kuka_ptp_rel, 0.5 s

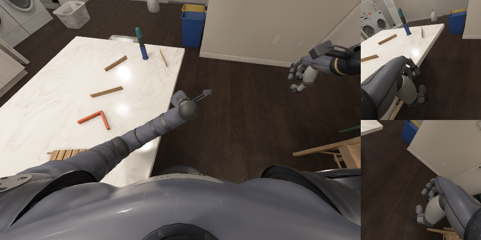R joints -9 77 31 131 67 -89 44, 417 -401 276, 1 0 -100, 98 -21 1, 17, tips 17 25 107, 17 69 108, 7 44 74, -10 40 66, -22 39 59. L joints 30 5 -62 105 -18 -97 96, 501 -39 64, 31 -24 -92, -84 -53 -14, 17, tips 17 -25 106, 17 -69 107, 7 -44 74, -10 -41 66, -21 -40 59. Torso joints 664. Base. Camera 112 -2 597, 47 -1 -88, -2 -100 0

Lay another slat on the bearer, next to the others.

R: PTP_REL {A1 -0.13, A2 -0.94, A3 1.03, A4 0.57, A5 -0.08, A6 -1.02, A7 -0.40}
L: PTP_REL {A1 -0.08, A2 -0.12, A3 -0.18, A4 0.27, A5 -0.28, A6 -0.30, A7 0.04}
L: GRIP(17.0)
SET_base({forward 144.4, left -0.4, turn_left -0.34})
